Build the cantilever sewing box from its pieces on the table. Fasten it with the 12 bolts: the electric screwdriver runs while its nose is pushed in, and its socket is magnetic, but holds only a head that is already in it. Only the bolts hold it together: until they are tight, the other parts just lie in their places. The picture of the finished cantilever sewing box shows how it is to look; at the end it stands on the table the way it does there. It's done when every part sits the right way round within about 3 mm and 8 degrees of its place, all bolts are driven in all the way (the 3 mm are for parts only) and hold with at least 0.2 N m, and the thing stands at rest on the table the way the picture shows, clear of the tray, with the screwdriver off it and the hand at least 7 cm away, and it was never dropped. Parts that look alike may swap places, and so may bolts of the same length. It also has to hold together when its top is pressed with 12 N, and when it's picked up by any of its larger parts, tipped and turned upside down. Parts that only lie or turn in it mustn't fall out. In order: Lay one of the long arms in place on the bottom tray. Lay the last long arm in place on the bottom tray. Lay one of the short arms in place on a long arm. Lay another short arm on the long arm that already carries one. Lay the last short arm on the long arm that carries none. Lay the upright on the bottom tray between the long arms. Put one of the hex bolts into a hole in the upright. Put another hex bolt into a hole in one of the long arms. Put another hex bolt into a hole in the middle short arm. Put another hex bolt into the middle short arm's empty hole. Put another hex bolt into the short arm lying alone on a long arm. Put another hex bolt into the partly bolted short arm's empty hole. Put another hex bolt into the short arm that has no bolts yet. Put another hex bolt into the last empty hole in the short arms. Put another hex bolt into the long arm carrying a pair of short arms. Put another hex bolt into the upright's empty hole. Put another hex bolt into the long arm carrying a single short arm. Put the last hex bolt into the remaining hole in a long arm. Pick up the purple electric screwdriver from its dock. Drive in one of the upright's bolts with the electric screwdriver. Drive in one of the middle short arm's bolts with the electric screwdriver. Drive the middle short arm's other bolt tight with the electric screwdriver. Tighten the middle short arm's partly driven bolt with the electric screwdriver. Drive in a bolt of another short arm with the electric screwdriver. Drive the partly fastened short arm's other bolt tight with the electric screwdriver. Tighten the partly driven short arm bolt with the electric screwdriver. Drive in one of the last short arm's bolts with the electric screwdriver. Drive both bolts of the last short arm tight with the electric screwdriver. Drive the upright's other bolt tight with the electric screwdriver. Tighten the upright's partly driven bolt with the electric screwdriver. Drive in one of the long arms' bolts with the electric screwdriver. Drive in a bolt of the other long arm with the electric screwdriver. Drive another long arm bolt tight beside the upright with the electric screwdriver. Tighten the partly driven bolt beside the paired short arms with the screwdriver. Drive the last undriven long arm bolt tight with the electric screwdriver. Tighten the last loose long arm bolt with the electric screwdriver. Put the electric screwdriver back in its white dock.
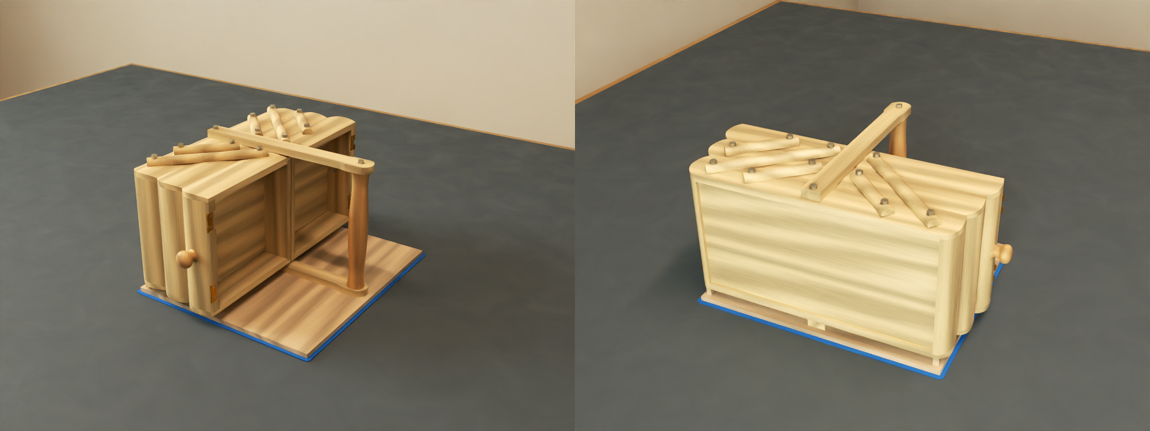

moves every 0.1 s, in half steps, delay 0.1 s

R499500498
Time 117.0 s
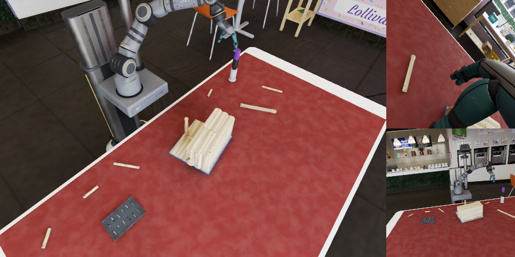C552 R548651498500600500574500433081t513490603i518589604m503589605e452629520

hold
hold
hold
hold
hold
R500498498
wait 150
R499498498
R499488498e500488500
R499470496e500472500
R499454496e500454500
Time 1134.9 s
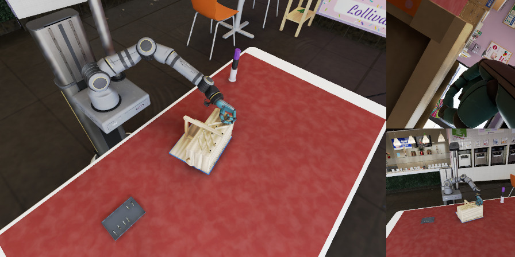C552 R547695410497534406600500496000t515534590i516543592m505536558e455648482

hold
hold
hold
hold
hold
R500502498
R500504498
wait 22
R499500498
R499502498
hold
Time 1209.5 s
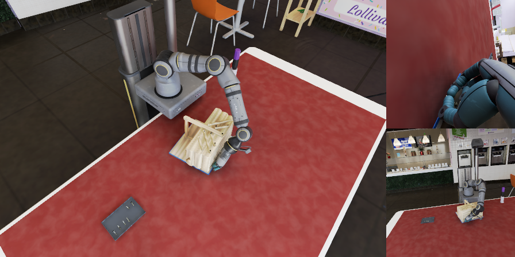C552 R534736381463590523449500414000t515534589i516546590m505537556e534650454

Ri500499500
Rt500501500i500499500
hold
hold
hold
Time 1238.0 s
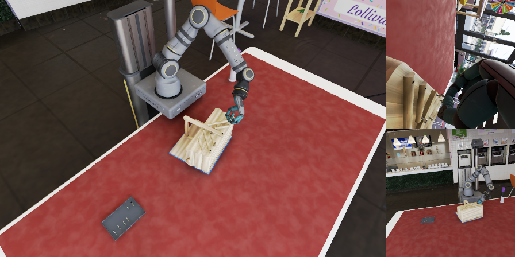C552 R546690410428558462547500412000t515534590i516544591m506536559e515616492

R502500500484500531500
R502500500485500527500
R502500500488500524500t500502499
R502500500492500515500
R500500498496500507500
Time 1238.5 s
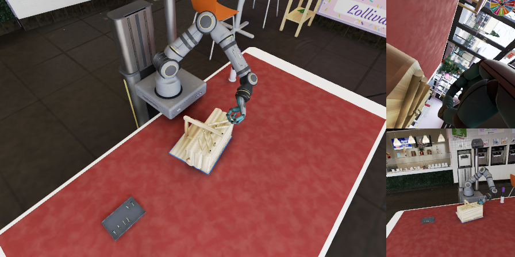C552 R546689411418536457547500412000t515534590i516544591m506536559e522624495

hold
hold
hold
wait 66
Ri500499500
hold
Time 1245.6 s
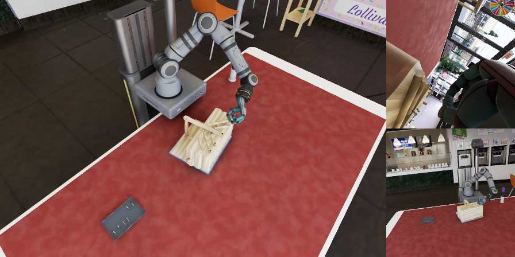C552 R546689410417535456547500412000t515534590i516544591m506536559e523625495

hold
hold
hold
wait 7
Ri500498499
hold
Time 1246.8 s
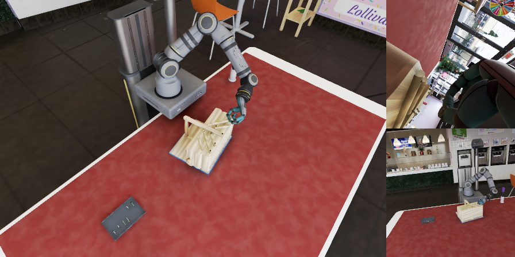C552 R546689410417535456547500412000t515534590i516544592m506536559e523625495

R499504498
R499514498
R497520497
R499524498
R498522500
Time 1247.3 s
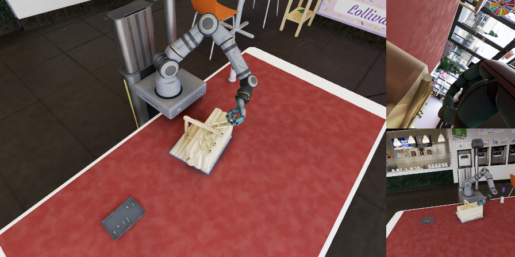C552 R546692410417534456547500412000t515534590i516544592m506536558e524626495

R498518500
R498512500
R499506498
hold
hold
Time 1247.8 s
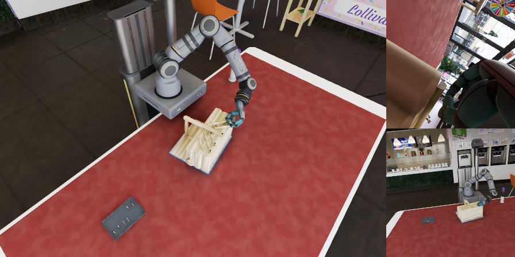C552 R546695410417535456547500412000t515534590i516544592m506536558e526628495

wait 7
R500500498
hold
hold
R500498498
hold
Rt501501500
hold
hold
R499502498
R499504498
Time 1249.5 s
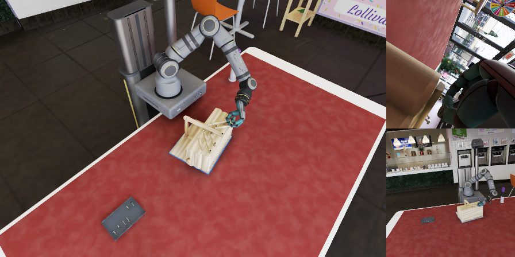C552 R546695410417535456547500412000t515534590i516544592m506536558e526629495

hold
hold
hold
hold
hold
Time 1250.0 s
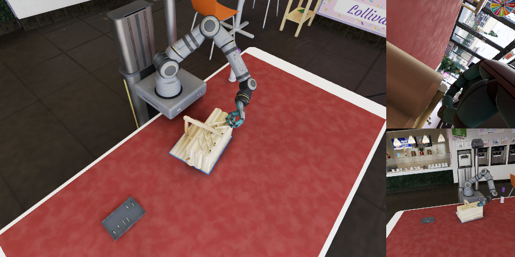C552 R546696410417535456547500412000t515534590i516544592m506536558e526629495

hold
hold
hold
hold
hold
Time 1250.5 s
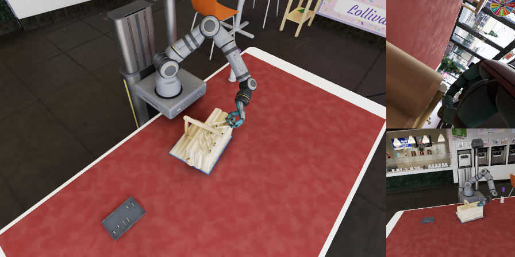C552 R546696410417535456547500412000t515534590i516544592m506536558e526629495

hold
R500502498
hold
hold
hold
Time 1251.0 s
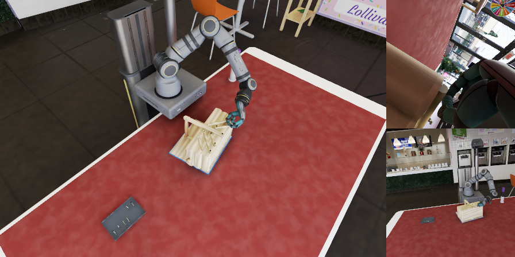C552 R546696410417534456547500412000t516534590i516544592m506536558e526629495

hold
Rt499502500
hold
hold
Rt500501499
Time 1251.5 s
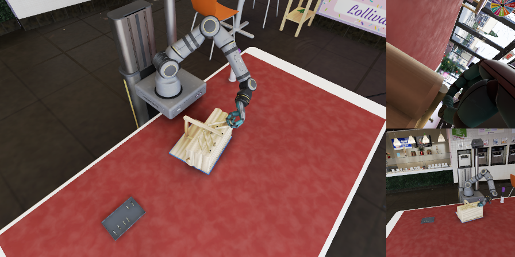C552 R546696410417535456547500412000t515534591i516544592m506536558e526629495

hold
hold
R498500500
hold
R499502498
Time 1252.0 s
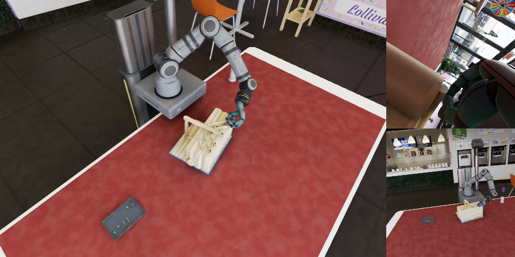C552 R546696410417535456547500412000t515534590i516544592m506536558e526629495

R499504498
hold
hold
hold
hold
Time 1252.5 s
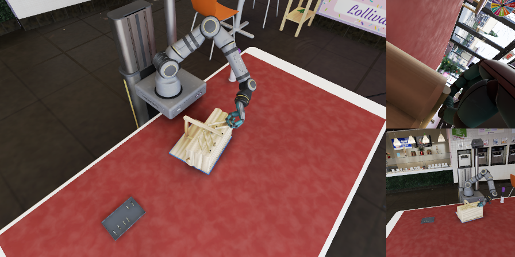C552 R546697410417535456547500412000t515534590i516544592m506536558e526629495

hold
hold
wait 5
R498500501
hold
R497500503
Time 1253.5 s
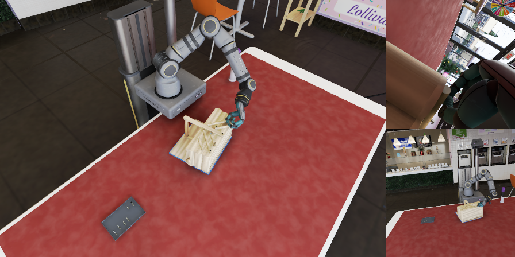C552 R546697410417535456547500412000t515534590i516544592m506536558e526629495

hold
hold
R499498498
hold
hold
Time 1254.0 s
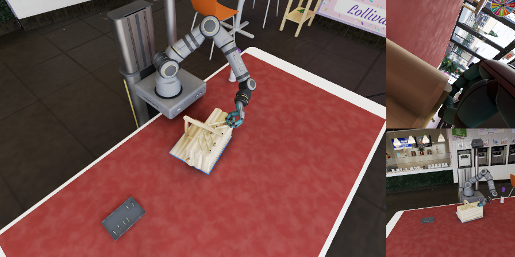C552 R546697411417535456547500412000t515534590i516544592m506536558e526629496

hold
hold
hold
hold
hold
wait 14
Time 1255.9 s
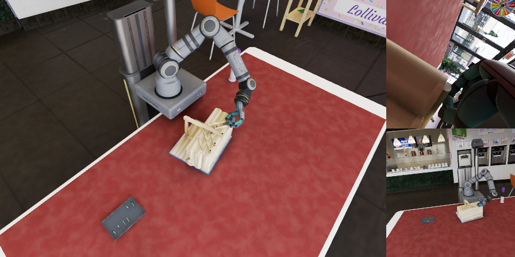C552 R546696411417535456547500412000t515534590i516544592m506536558e526629496

hold
hold
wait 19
Ri500499499
Rt500501500i500499500
Rt500499500i500501500
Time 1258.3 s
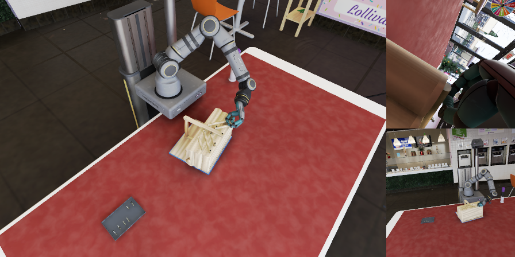C552 R546696411417535456547500412000t515534590i516544592m506536558e526629496

Rt500498500i500502500
Rt500497500i500503500
Rt500495500i499506500m500500501
Rm500500502
Rm500500503
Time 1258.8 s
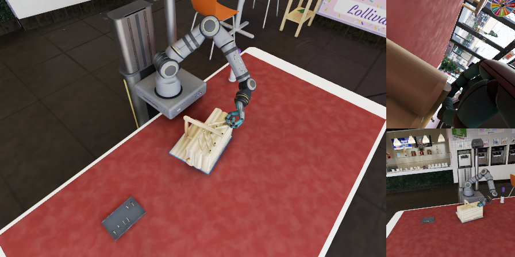C552 R546696411417535456547500412000t515531590i516547592m506536559e526629496

hold
Rm500500502
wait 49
R502498500
R511492505
R520478509
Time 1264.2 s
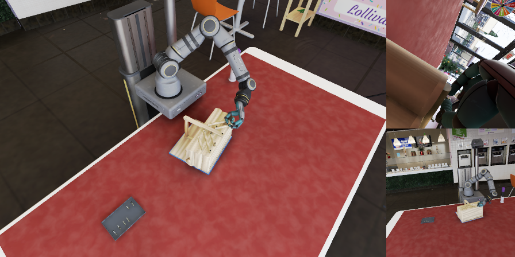C552 R546696411417535456547500412003t515528590i515551592m506536562e526629496

R522458509
R508442500503506497500
R473438475510520484500
R437446446517534471500
R409464425519540463500
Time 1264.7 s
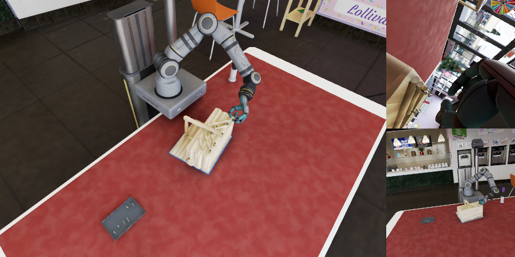C552 R548687412416538460543500410003t515528590i515551592m506536562e523624494

R399476416517542461500
R395488415516542461500
R392494417514540460500
R389500420509538461500
R389504422507538463500
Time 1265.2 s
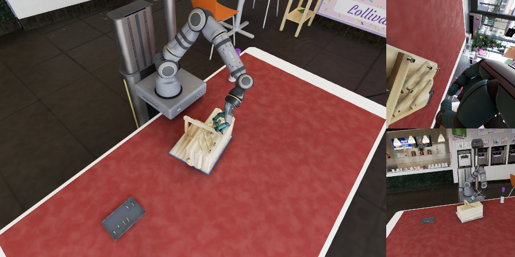C552 R526683395425566493513505401003t515528590i515551592m506536562e514614479

R388506424505538462500
R390508425503538462500
R390514425499536463500
R392520425497536462500
R394522426494536464500
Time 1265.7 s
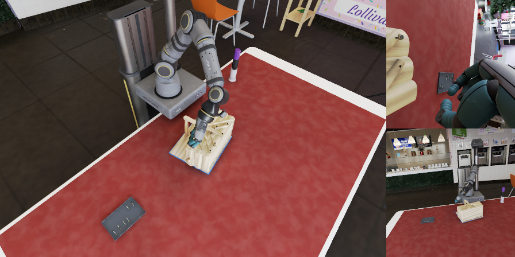C552 R502685379449585516485509402003t515528590i515551592m506536562e507610466

R394526428492536463500
R394530428490536465500
R393538430488536464500
R395542430486536466500
R399546433484536465500
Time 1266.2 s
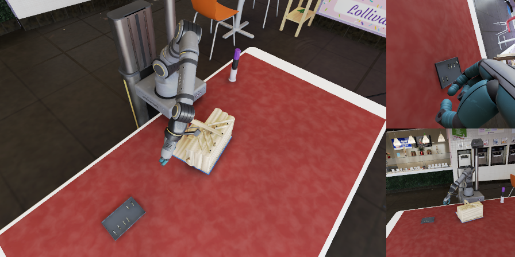C552 R479692363480596521461512409003t515528590i515551592m506536562e501613450

R400552435483534467500
R404558438481534469500
R407568441480534471500
R414578445478534472500
R423592451477532474500
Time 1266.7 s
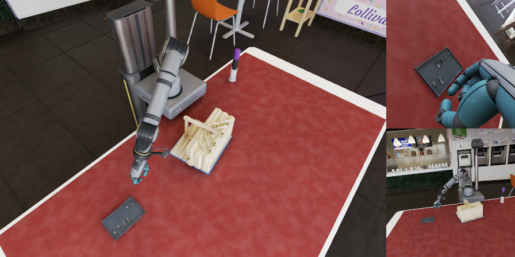C552 R457705348510599510440514421003t515528590i515551592m506536562e489621433

R435598460479530476500
R452594470482524481500
R468584480486516489500
R484566488491508494500
R495548495
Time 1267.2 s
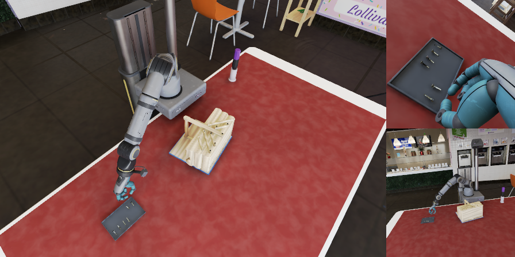C552 R443725338526596492427515434003t515528590i515551592m506536562e476634421

R500526498
hold
hold
hold
hold
hold
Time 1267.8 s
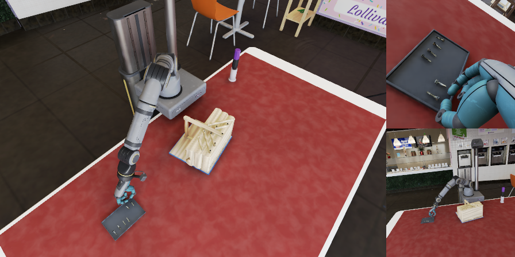C552 R443731338527596490426514434003t515528590i515551592m506536562e474637419

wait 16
R505500495
R511504486
R517512481
R517520481
R511520486
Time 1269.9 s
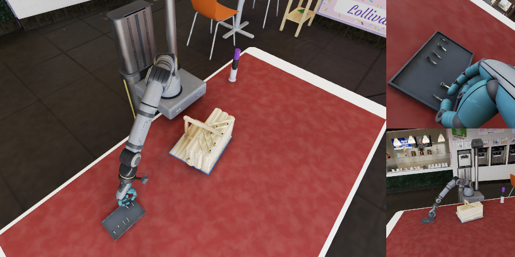C552 R444732335527596490426514434003t515528590i515551592m506536562e475639418

R506512493
hold
hold
hold
hold
